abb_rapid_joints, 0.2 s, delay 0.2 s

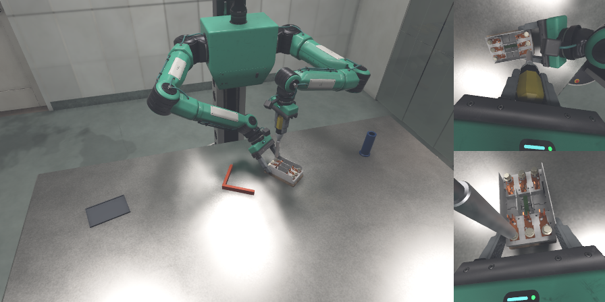R joints 90 23 -122 115 -161 49 -87, 560 20 27, 59 43 -68, 59 -81 0, 79. L joints 83 23 -74 102 87 -104 4, 541 37 205, 0 -1 -100, -96 -28 0, 33. Torso joints 562. Base. Camera 1457 -415 943, -74 19 -65, 25 97 -1
T_ROB_R: MoveAbsJ [90.0,23.4,-121.8,114.8,-161.1,48.8,-86.8], vmax, fine, tool0;
T_ROB_R: g_MoveTo 78.6;
T_ROB_L: MoveAbsJ [83.3,22.8,-74.0,102.2,86.5,-103.6,4.3], vmax, fine, tool0;
T_ROB_L: g_MoveTo 33.1;
Set_torso [562.5];
Set_base [0.0,0.0,0.0];

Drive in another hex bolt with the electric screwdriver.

T_ROB_R: MoveAbsJ [90.7,23.1,-122.0,114.7,-159.4,48.6,-87.2], vmax, fine, tool0;
T_ROB_R: g_MoveTo 68.8;
T_ROB_L: MoveAbsJ [88.5,20.5,-78.8,97.9,90.0,-100.1,3.4], vmax, fine, tool0;
T_ROB_L: g_MoveTo 0.0;
Set_torso [554.1];
Set_base [-0.1,-0.1,0.0];
